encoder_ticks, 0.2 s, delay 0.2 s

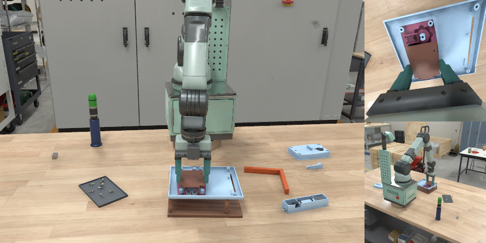R joints 5 46 -3 113 6 21 -6, 437 -89 93, 0 0 -100, 12 99 0, 68. Camera 1257 -218 573, -93 11 -35, 11 99 1
2110,2575,2016,3331,2118,2287,1977,68

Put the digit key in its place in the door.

2112,2590,2018,3330,2119,2274,1976,64
